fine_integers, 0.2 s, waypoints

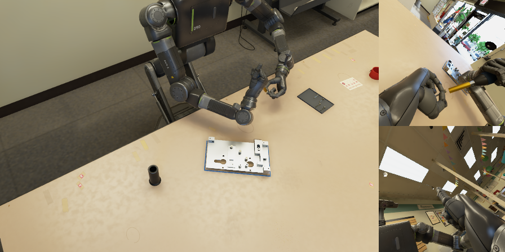R 375 41 257, -87 28 40, 48 64 60, 0, tips 67 94 79, 21 39 77, 5 35 73, -11 30 69, -28 40 74. L 420 123 85, -9 -98 -19, -98 5 19, 0, tips 17 -38 106, 19 -52 108, 6 -44 69, -10 -41 62, -21 -40 56. Base. Camera 1072 -720 1057, -54 35 -77, 54 84 0
37478,4074,25738,2420,-11783,-9050,0,6682,9426,7925,2129,3933,7714,465,3465,7326,-1101,3003,6882,-2776,3989,7435,42019,12340,8474,13807,-12437,9172,0,1723,-3828,10622,1903,-5248,10762,644,-4361,6931,-988,-4127,6181,-2141,-3965,5553,0,0,0

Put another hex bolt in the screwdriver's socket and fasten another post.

37459,4082,25787,2451,-11818,-9056,0,6434,9562,8000,2148,3961,7203,480,3597,6774,-1105,3158,6406,-2791,4024,7161,42016,12341,8481,13806,-12441,9174,7,1769,-4028,10584,1898,-5053,10595,639,-4365,6948,-1009,-4063,6128,-2060,-3905,5627,3,0,1
